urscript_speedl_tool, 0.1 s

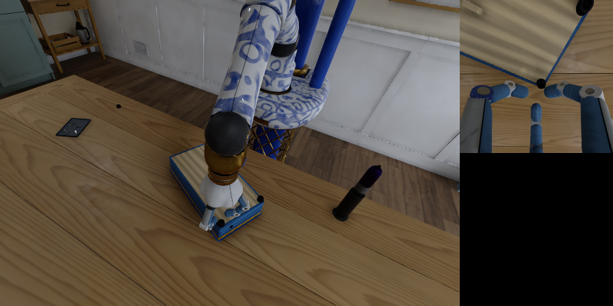R 17 474 286, 0 100 0, 52 0 -86, 28, tips 0 -22 132, 19 11 132, -19 11 133. Base. Camera 577, 6 68 73, 100 -9 0

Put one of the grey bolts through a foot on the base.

speedl(in_tool([0.000, 0.000, 0.000, 0.00, 0.00, 0.00]), a=5)
rq_move(205)
set_thumb([0.000, 0.000, 0.000])
set_index([0.000, 0.000, 0.000])
set_middle([0.000, 0.000, 0.000])
set_base([0.049, -0.176, 0.00])
